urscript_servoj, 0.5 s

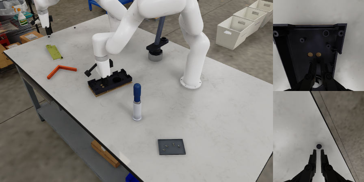R joints -14 44 -51 104 42 53 -54, 361 -803 52, 0 0 -100, -50 -87 0, 11. L joints 35 25 9 118 -7 37 35, 434 -21 37, 1 1 -100, -23 -97 -1, 11. Camera 1011 800 818, -54 -52 -66, -70 72 0
servoj([-0.2487, 0.7628, -0.8880, 1.8127, 0.7279, 0.9305, -0.9407]) # right
rq_move(224) # right
servoj([0.6078, 0.4366, 0.1537, 2.0670, -0.1280, 0.6491, 0.6148]) # left
rq_move(224) # left

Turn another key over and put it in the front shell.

servoj([0.5990, 0.3672, 0.1661, 2.0574, -0.1080, 0.7274, 0.6003]) # left
